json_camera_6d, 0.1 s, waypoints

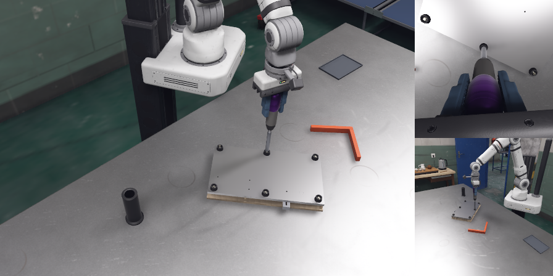R 173 -76 1055, 1 71 70, -91 29 -29, 34. Base. Camera 1651, 0 -71 -71
{"arm": {"position": [0.173, -0.076, 1.055], "rotation": [0.407, 0.638, -0.654, -0.914, 0.288, -0.287], "gripper": 0.034}, "base": [0.000, 0.000, 0.000]}

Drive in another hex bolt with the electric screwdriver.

{"arm": {"position": [0.174, -0.073, 1.056], "rotation": [0.407, 0.645, -0.647, -0.913, 0.287, -0.288], "gripper": 0.000}, "base": [0.000, 0.000, 0.000]}
